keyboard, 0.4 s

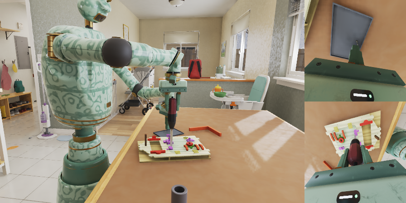R 87 202 842, 0 100 1, -99 0 -12, 34. L 91 380 1105, 0 100 0, -55 0 84, 0. Base. Camera 410, 0 20 98, 100 0 0

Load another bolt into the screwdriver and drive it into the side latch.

R> d1 f1 x10
